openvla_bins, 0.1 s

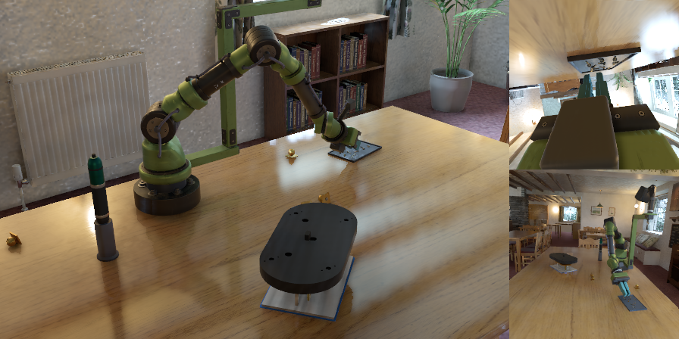R 294 -75 1784, 51 23 83, -81 -22 55, 11. Camera 718, -2 -91 -42

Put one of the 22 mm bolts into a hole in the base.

129 130 129 128 128 128 29
